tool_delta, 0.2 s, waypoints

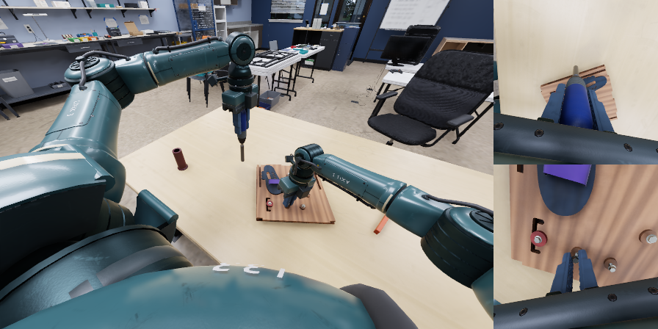R 148 498 337, -10 99 -4, 90 11 42, 10. L -16 274 469, 1 100 0, 57 0 82, 32. Base. Head 35 43. Camera 546, 0 68 73, 100 0 0

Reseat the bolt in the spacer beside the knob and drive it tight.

R499500501500500500490 L500500499500500500468 B500500500 E499500
